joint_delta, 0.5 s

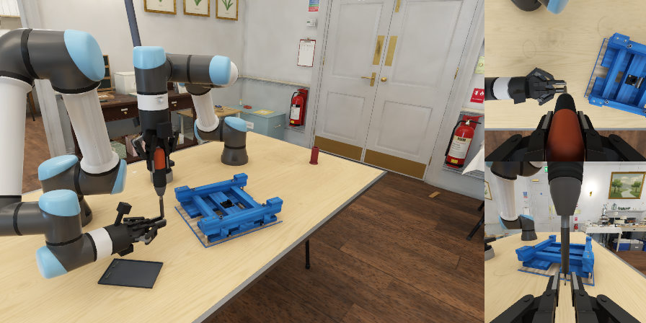R joints -38 20 130 68 38 7, 424 -291 108, -1 100 -9, 100 1 0, 16. L joints 53 41 42 83 91 53, 424 -270 297, 2 0 -100, 0 100 0, 36. Camera 1106 -685 624, -62 69 -38, 73 68 4

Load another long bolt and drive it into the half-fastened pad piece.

R487494476504546417500 L497499466465500497465
